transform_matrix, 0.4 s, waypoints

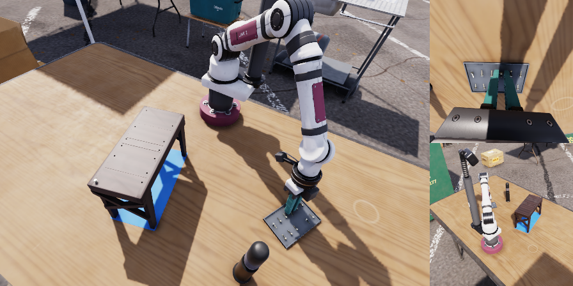R 278 393 22, 7 12 -99, -85 53 0, 11. Camera 645 293 619, -59 -28 -76, -49 87 7
matrix: -0.523 -0.849 0.073 0.278 -0.841 0.528 0.120 0.393 -0.140 0.001 -0.990 0.022; gripper: 0.011

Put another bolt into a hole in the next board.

matrix: -0.523 -0.849 0.074 0.278 -0.841 0.528 0.120 0.392 -0.141 0.001 -0.990 0.016
